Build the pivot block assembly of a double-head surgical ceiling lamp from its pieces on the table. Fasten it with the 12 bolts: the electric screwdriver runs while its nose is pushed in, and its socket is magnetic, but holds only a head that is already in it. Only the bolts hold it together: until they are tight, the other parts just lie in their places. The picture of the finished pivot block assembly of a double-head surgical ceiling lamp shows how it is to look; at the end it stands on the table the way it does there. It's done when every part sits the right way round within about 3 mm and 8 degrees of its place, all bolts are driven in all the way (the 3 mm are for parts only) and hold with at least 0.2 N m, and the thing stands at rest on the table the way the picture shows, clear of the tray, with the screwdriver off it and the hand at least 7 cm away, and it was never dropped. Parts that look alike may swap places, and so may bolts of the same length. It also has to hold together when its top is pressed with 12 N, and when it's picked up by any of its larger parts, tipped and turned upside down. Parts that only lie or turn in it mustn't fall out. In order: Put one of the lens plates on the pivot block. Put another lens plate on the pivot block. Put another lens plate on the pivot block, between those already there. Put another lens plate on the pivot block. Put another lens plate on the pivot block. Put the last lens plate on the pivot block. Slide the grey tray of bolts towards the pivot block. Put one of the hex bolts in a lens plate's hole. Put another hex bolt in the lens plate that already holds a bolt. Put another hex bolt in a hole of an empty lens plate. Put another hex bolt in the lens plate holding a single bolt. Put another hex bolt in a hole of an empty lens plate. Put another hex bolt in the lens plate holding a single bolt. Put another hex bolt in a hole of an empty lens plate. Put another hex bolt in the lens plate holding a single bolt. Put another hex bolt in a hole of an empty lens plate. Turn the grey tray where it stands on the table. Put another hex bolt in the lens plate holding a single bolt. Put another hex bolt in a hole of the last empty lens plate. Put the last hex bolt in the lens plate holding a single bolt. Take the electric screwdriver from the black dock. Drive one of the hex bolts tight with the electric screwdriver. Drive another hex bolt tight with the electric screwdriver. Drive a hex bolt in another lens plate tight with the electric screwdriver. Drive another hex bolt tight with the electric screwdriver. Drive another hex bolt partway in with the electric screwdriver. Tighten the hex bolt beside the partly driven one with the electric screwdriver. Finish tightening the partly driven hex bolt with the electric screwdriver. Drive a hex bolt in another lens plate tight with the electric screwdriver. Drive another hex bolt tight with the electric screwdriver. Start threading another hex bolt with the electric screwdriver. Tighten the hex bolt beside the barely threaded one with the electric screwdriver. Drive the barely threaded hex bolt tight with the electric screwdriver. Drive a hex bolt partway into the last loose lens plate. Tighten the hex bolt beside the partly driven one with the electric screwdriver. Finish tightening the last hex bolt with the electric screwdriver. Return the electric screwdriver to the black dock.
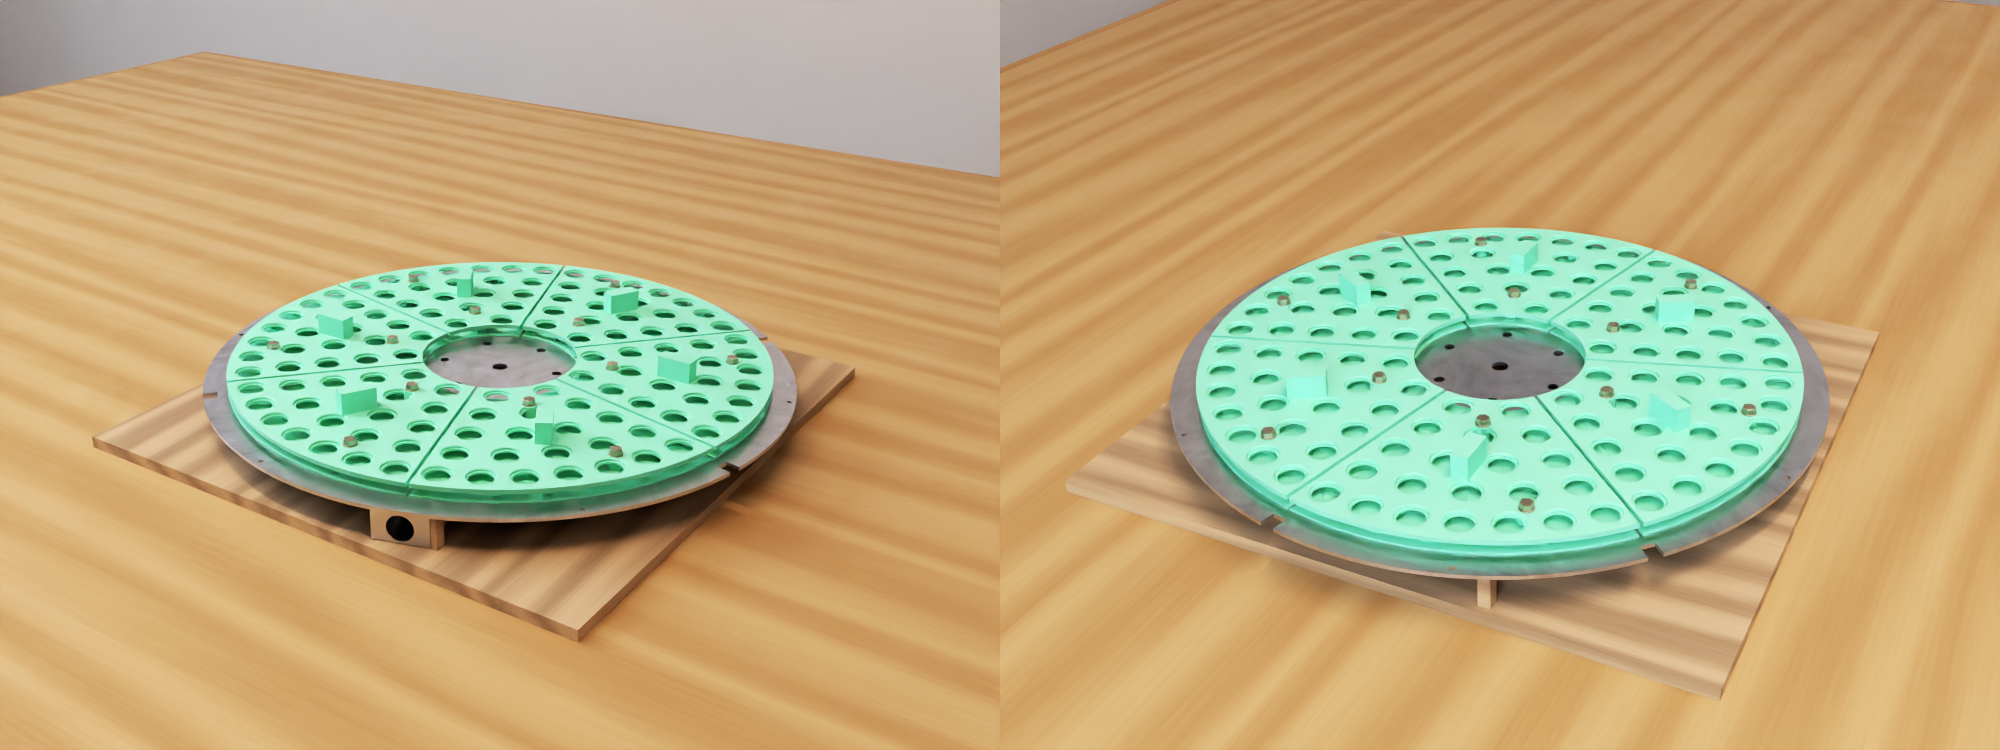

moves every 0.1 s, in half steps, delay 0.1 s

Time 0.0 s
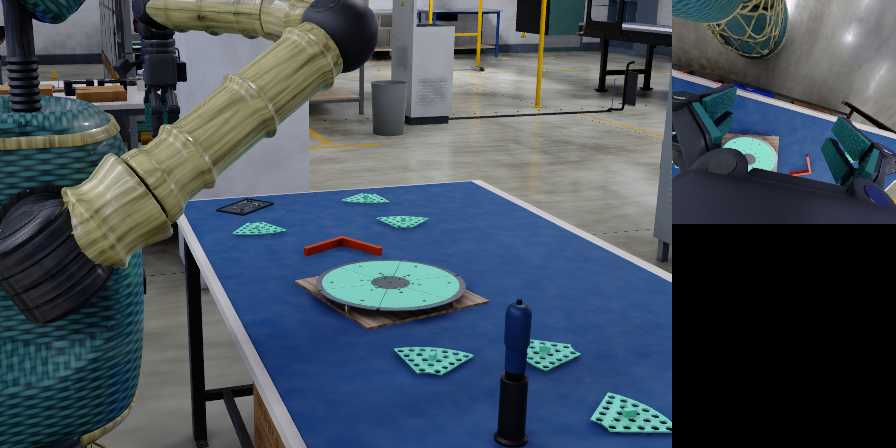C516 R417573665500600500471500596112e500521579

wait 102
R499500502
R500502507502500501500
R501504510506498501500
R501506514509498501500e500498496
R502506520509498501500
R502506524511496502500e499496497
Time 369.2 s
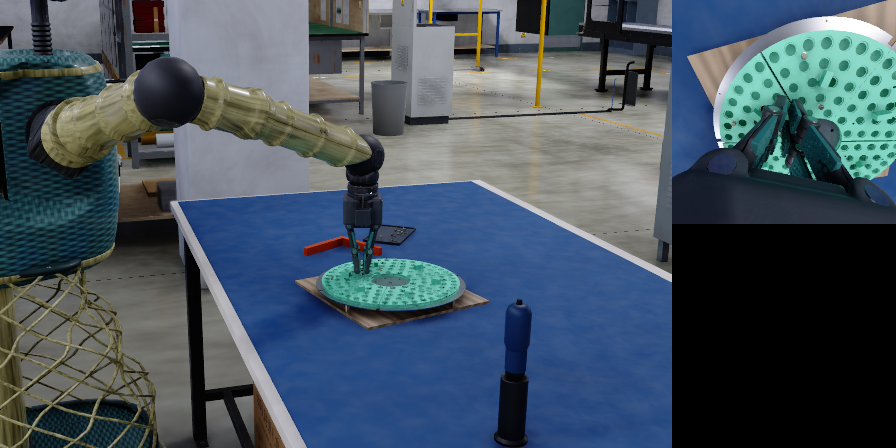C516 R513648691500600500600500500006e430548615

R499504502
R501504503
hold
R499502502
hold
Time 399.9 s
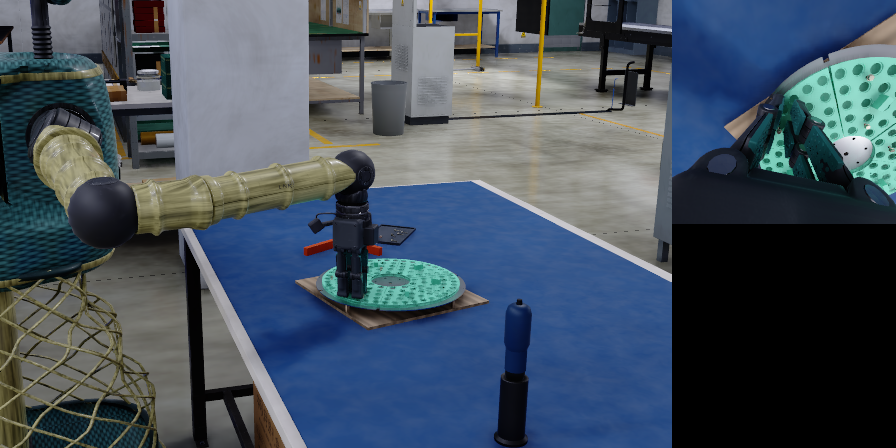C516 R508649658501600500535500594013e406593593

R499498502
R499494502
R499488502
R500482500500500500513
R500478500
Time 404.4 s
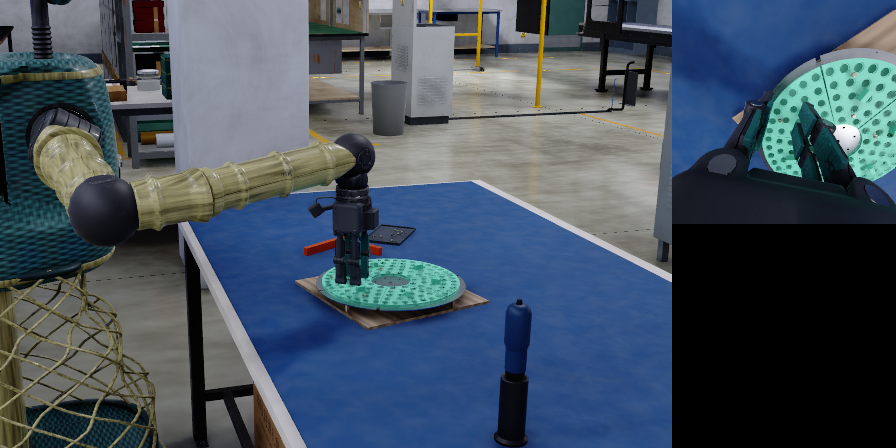C516 R508641658501600500535499594034e406593593

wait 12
R499496502
R500494504500496500500
R500494507500492500500
R502496513500484500500
R502496517500476500500
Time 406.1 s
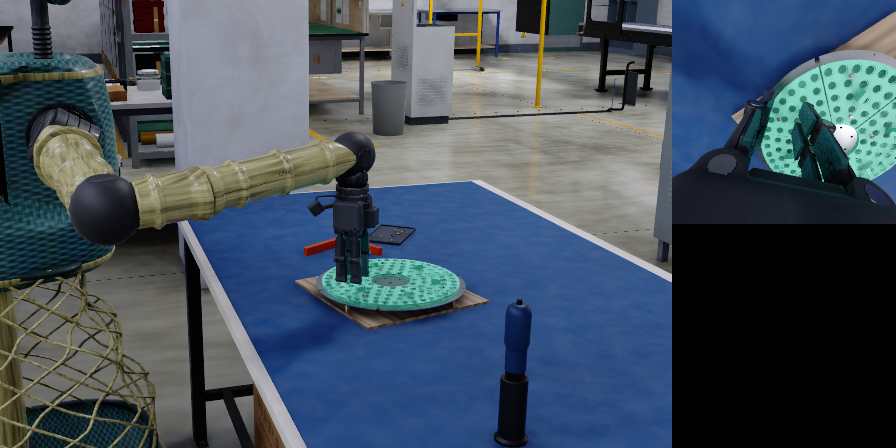C516 R508640659501600500531499595034e407591594

R504494525500466500500
R504494533500456500500
R506496538500448500500
R507498543500442500505
R511498545500438500500
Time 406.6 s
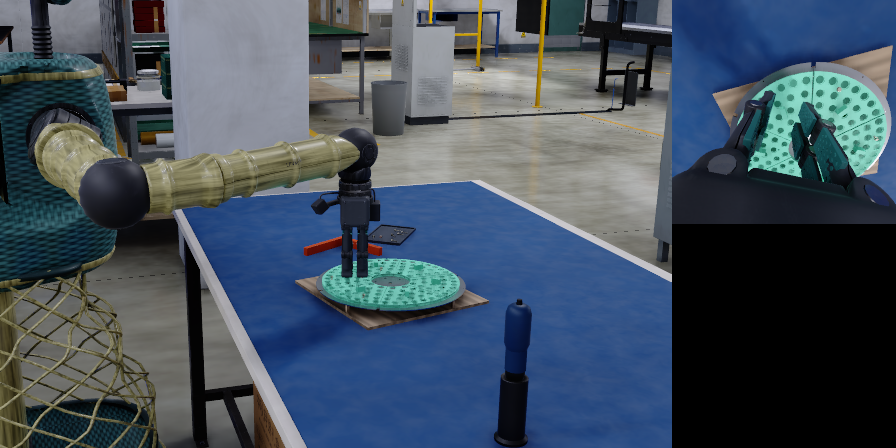C516 R509639667500600501492499600034e413581597

R515498546500438500500
R517498547500438500496e533460523
R517498547500436500497
R517498547499438502500
R520496546498438503500
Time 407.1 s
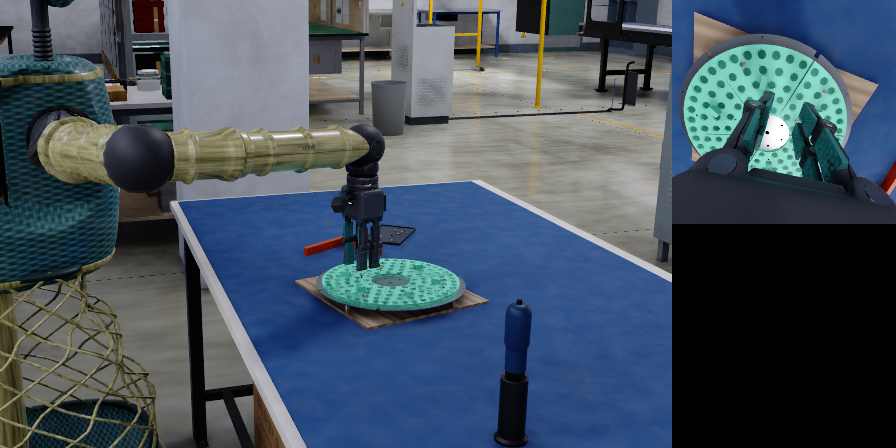C516 R514639679500600500437500578036e423568604

R521500547494438506500
R524498551490440506500e557448554
R523494552485440505500
R522494554483440506504
R521494556479442504500
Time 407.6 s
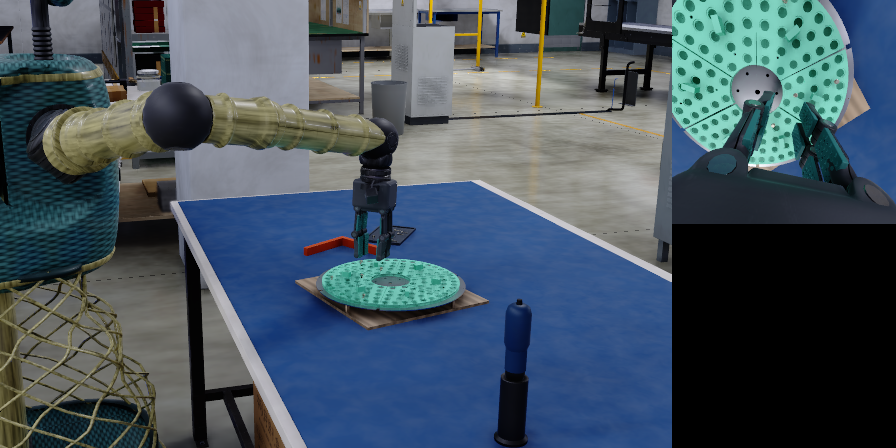C516 R520639692496599489405500531036e438553620

R520494558477442503500e555456573
R517494558477442500500
R519494559477442496500
R518494561476442493500e536464565
R514494564477442491503
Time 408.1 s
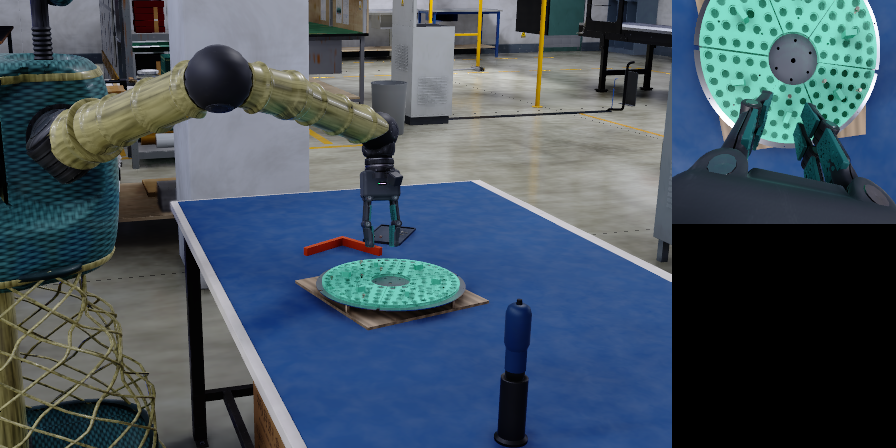C516 R525638708508595468403500477040e451541640

R512496563478442490500e523474552
R511496562480442486500
R508496562481442485496
R507496564482442483497e512480535
R505498567482446478500
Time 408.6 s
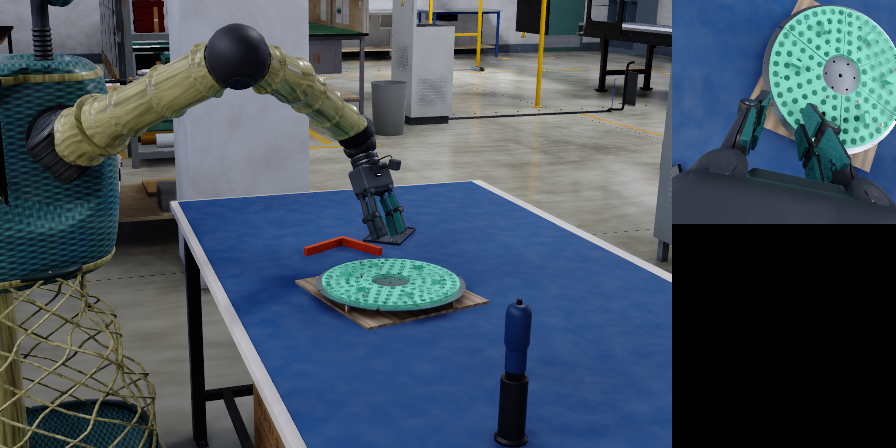C516 R528637725538585462429500429039e456534653

R507498568484454475500e515484541
R507496576484462472500
R505496584484470468500e530486575
R505498591484478463504
R506502594485486461500e542498619
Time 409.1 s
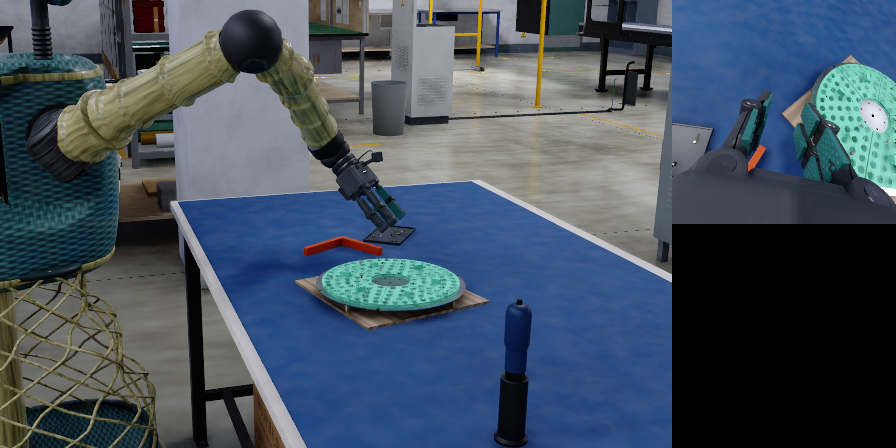C516 R530636745570565469460500408044e463530672

R506504594485492461500
R505510588486498464500e540520634
R504518574490500469500
R503528559492500474500
R503532543493500480503e523536580
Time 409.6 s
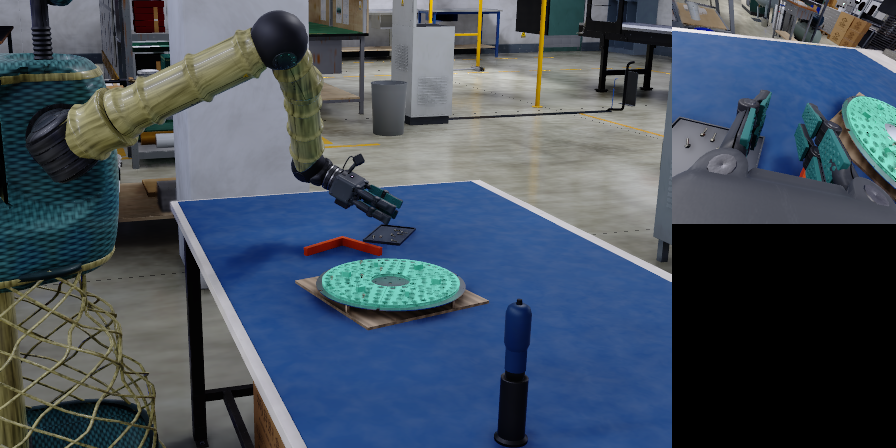C516 R532639768587536467464500407044e473535705

R501534531494500487500
R500532516497500494496
R500530504
R498524499
R498516499e505514499
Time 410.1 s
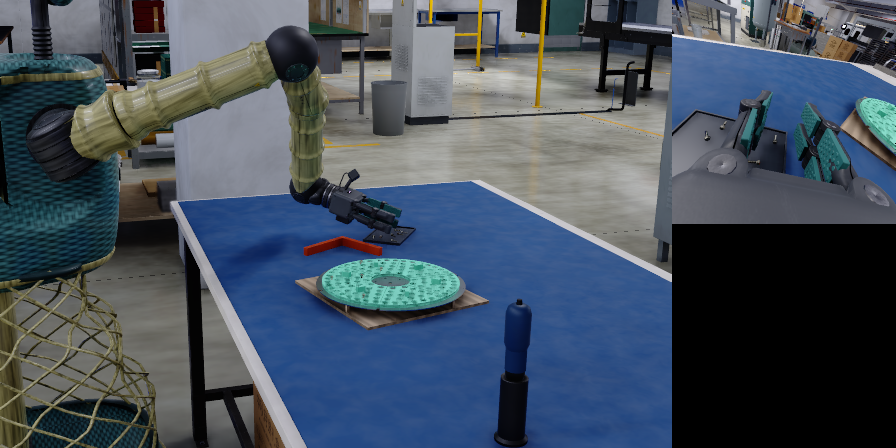C516 R532648773590527465464500407042e476542715

R500508500
hold
R500502500
hold
hold
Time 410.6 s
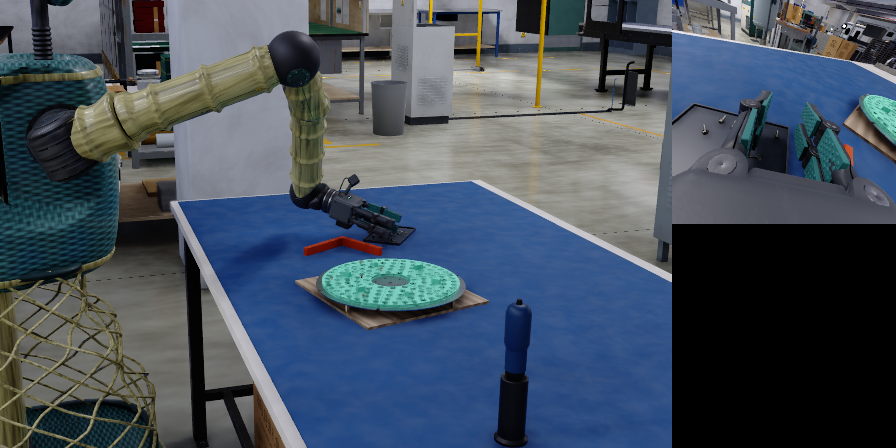C516 R532650773590527465464500407042e477543715

hold
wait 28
R500500500500500500471
hold
R500502500
R500504500
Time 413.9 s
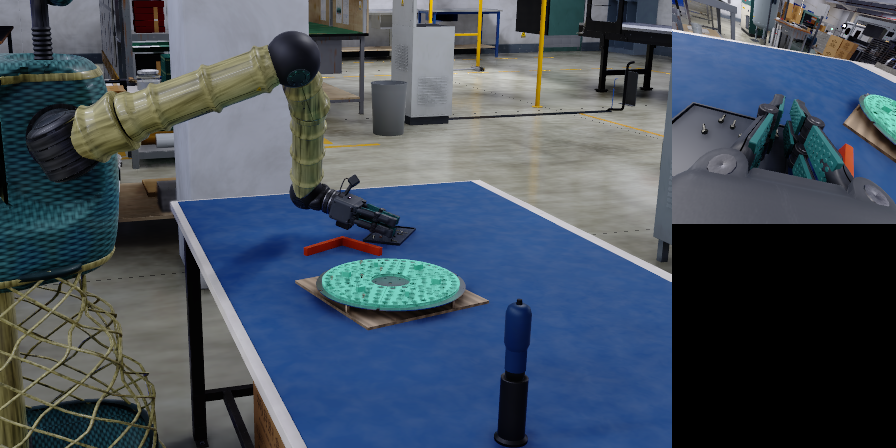C516 R532650773590527465464500407013e477543715

R500506500
R500506500
R501506503
R501508503
R500508500
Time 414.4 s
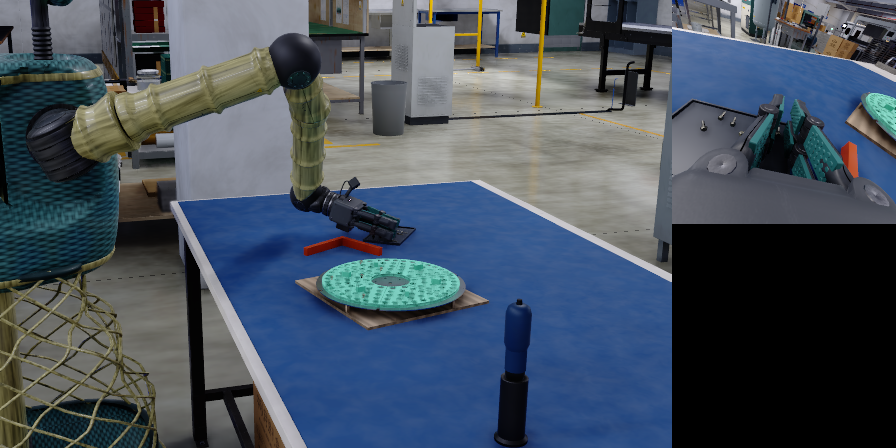C516 R533652774590527465464500407013e477545716

hold
hold
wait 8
R500498500
R501498503
hold
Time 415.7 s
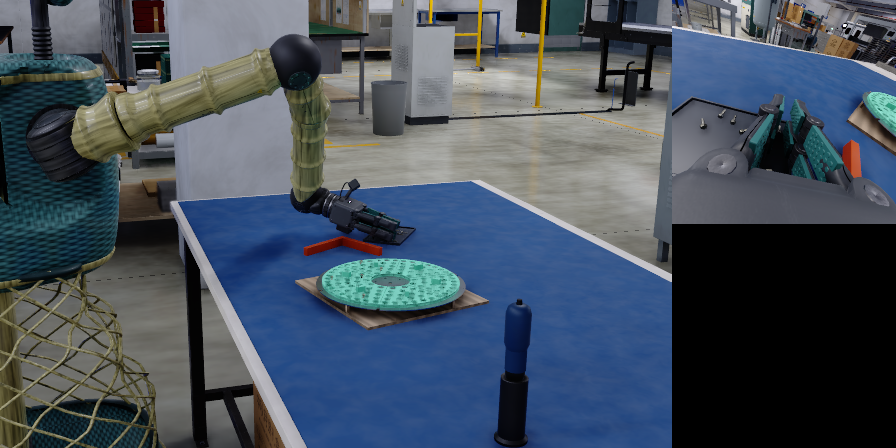C516 R533653774590527466464500407012e477545716

R501498505
R501500505
R501502505
R500502504
R501502505
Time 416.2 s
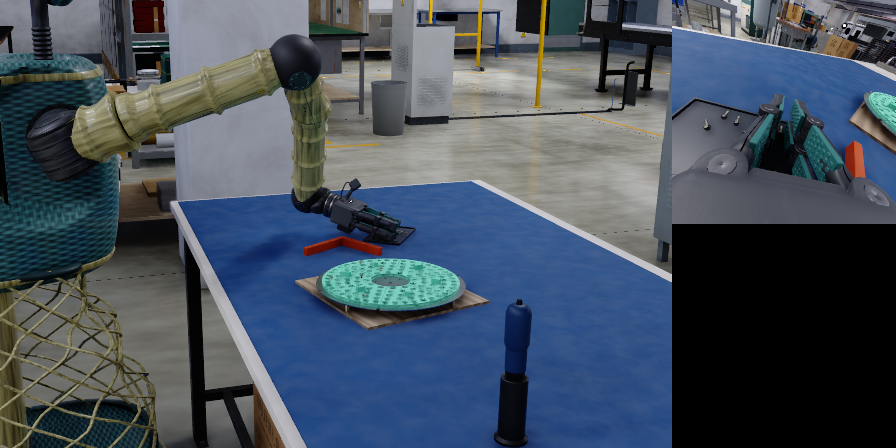C516 R533653775590527465464500407012e477545717

R501500505
hold
R499498502
R497496501
R499494502501502498503
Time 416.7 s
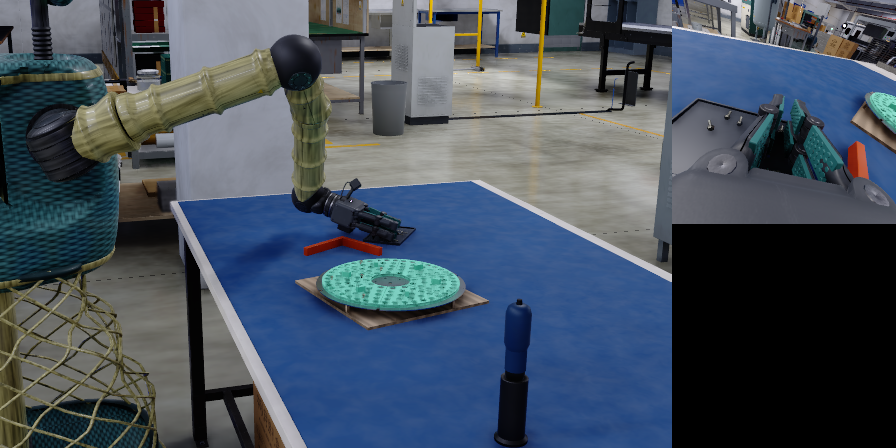C516 R533653775590527465464500407012e477545718

R500490500501504498500
R501490498500512500521
R502488497500522500500
R503492499500526500510e505516519
R503494499500522500500
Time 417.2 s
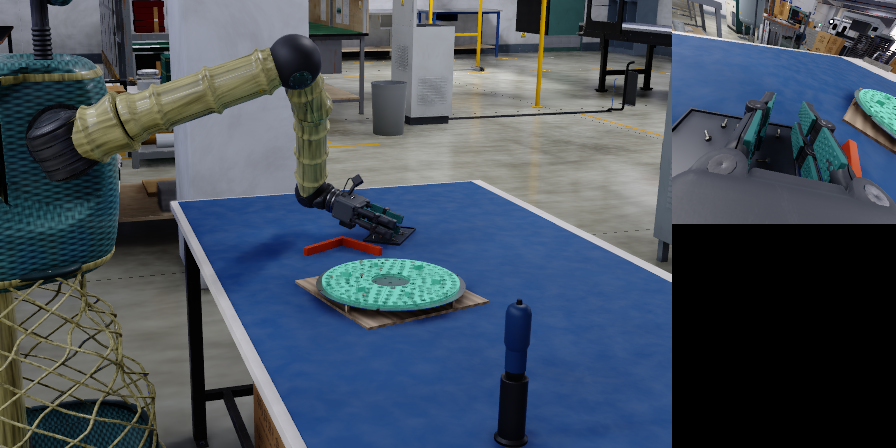C516 R534650775584527453451501413043e477546721

R501498498500516500500
hold
hold
hold
hold
R500498500
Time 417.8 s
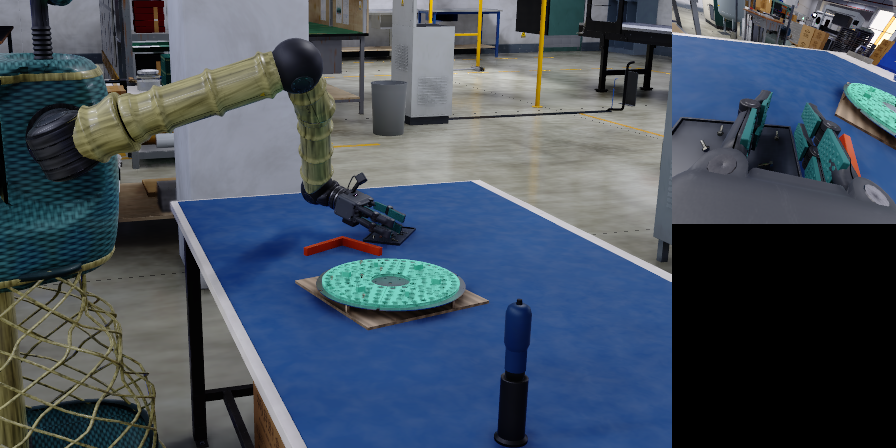C516 R534650775581527448445501416042e478548722

hold
hold
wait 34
R500500500498500499468
R500502500
R497504501500498500500
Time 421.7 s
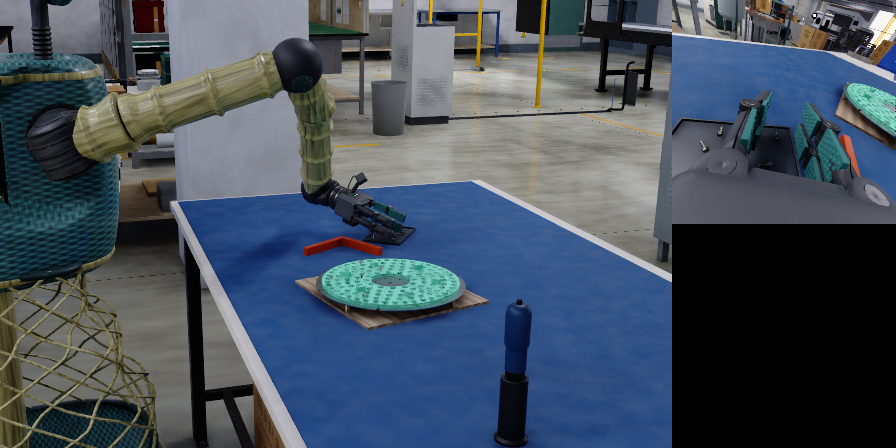C516 R534650775581526448446500416033e478548723

R497504501500496500500
R498504499500496500500
R499504502
R499506502500498500500
R500506500e503508495
